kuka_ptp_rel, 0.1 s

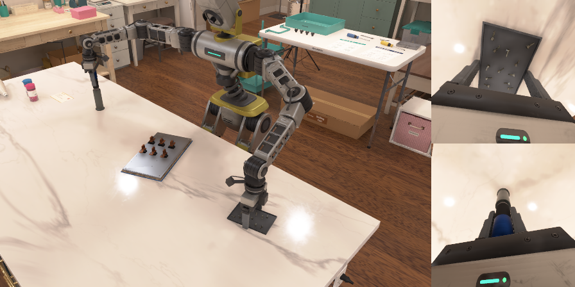R joints 82 88 -86 73 -89 86 -150, 353 -612 914, -1 0 -100, 71 71 -1, 31. L joints 83 61 -115 63 -78 61 -79, 463 496 772, 0 0 -100, -98 -20 0, 96. Torso joints 391. Base. Camera 1245 1035 1683, -62 -56 -54, -67 74 0

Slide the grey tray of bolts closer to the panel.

R: GRIP(0.0)
L: PTP_REL {A1 0.53, A2 1.13, A3 -0.30, A4 2.65, A5 -1.14, A6 -0.24, A7 1.73}
L: GRIP(89.8)
